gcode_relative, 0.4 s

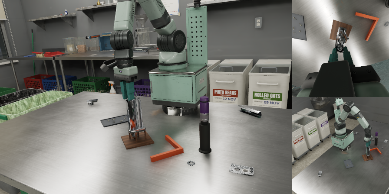R 418 -41 205, 0 0 -100, 27 96 0, 22. Camera 1164 505 480, -81 -50 -29, -50 86 -9

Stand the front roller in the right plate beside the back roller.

G91 G1 X1.0 Y-0.1 Z-3.9 A-0.1 B0.1 C0.1 S21.7
